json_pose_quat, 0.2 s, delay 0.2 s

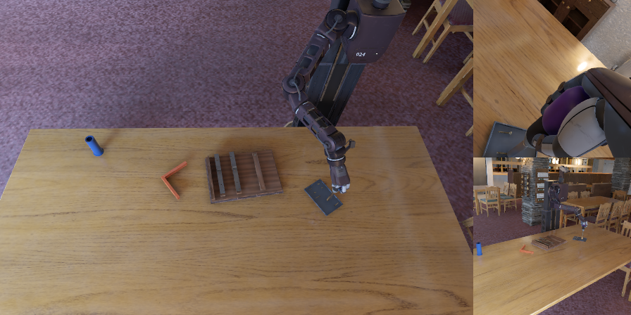R 625 -169 155, -3 13 -99, 98 22 0, 22, tips 13 21 104, 20 54 105, 5 57 105, -9 36 47, -18 35 42. Base. Camera 1117 -612 1180, -52 4 -85, 4 100 2
{"arm": {"position": [0.625, -0.169, 0.155], "rotation": [0.051, -0.624, -0.779, -0.044], "gripper": 0.022, "thumb": [0.013, 0.021, 0.104], "index": [0.020, 0.054, 0.105], "middle": [0.005, 0.057, 0.105], "ring": [-0.009, 0.036, 0.047], "little": [-0.018, 0.035, 0.042]}, "base": [0.000, 0.000, 0.000]}

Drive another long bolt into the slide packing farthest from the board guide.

{"arm": {"position": [0.624, -0.152, 0.157], "rotation": [0.045, -0.737, -0.672, -0.050], "gripper": 0.007, "thumb": [0.013, 0.037, 0.099], "index": [0.018, 0.049, 0.103], "middle": [0.005, 0.049, 0.102], "ring": [-0.009, 0.036, 0.046], "little": [-0.018, 0.034, 0.043]}}
